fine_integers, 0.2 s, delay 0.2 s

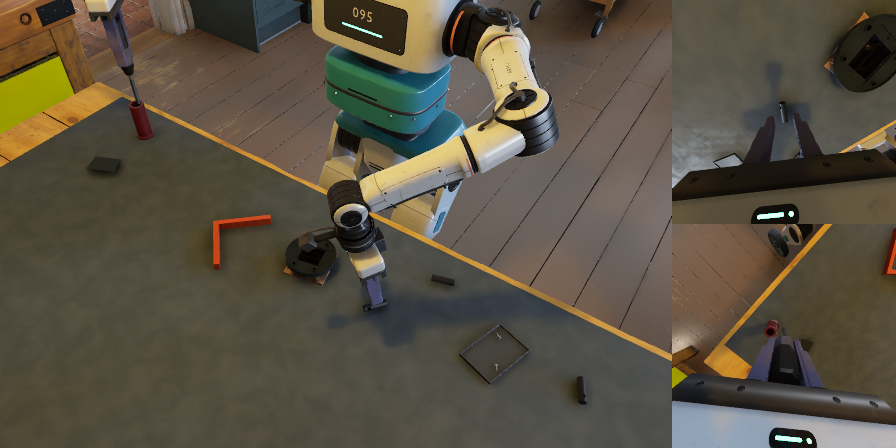R 386 -525 259, 0 1 -100, 78 63 1, 32. L 469 266 63, -17 11 -98, -55 -84 0, 34. Base. Camera 1030 609 930, -55 -42 -72, -61 79 0
38618,-52489,25923,13531,28341,119,3177,46902,26577,6339,-29389,8807,3099,3419,0,0,0

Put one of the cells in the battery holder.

37102,-56618,24898,13538,28335,48,2177,46890,26596,6346,-29397,8825,3086,3419,-7,2,2
